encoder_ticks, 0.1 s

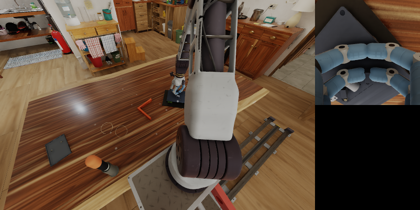R joints 38 42 110 0 28 49, 698 -316 797, -1 1 -100, 6 -100 -1, 0, tips 18 -5 129, 18 5 129, -18 9 130, -18 -10 130. Torso joints 396. Base. Head -34 50. Camera 280 147 1363, 53 -36 -77, -56 -83 0
2475,2529,3302,2048,2369,2609,0,18,-5,129,18,5,129,-18,9,130,-18,-10,130,396,0,0,2048,1660,2617

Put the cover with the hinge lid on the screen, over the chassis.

2475,2533,3304,2048,2365,2609,0,18,1,125,18,-5,122,-18,-4,122,-18,4,122,392,0,0,2048,1661,2617
